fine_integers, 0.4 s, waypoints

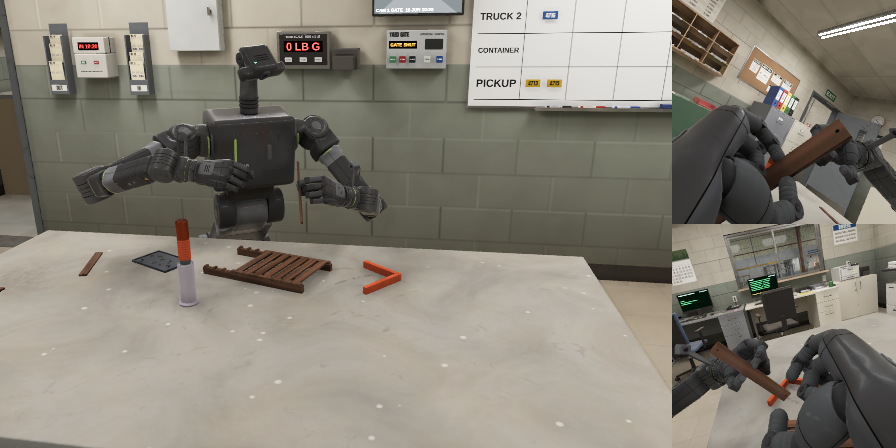R 492 -119 249, -16 84 -51, 85 38 36, 18, tips 17 24 106, 17 70 108, 6 43 74, -10 40 66, -21 39 60. L 521 2 222, -35 -93 -7, -76 33 -56, 7, tips 18 -31 106, 18 -62 108, 7 -45 63, -10 -43 56, -22 -42 51. Base. Camera 1980 -471 618, -88 36 -31, 38 93 -1
49187,-11860,24904,-10550,-20519,-10354,1788,1695,2364,10642,1688,6995,10759,602,4307,7361,-994,4046,6599,-2125,3920,5973,52116,221,22206,5525,-17415,13449,734,1799,-3095,10632,1789,-6164,10782,658,-4494,6253,-997,-4268,5603,-2161,-4167,5068,0,0,0

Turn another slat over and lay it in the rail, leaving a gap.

46990,-19299,20990,-8550,-23567,-8516,1839,1618,2389,10722,1675,6997,10753,604,4314,7344,-994,4049,6580,-2110,3920,5977,51637,244,19311,2827,-21552,10932,0,1858,-3516,10393,1914,-5476,10481,658,-4496,6245,-1011,-4210,5634,-2111,-4114,5125,6,4,2
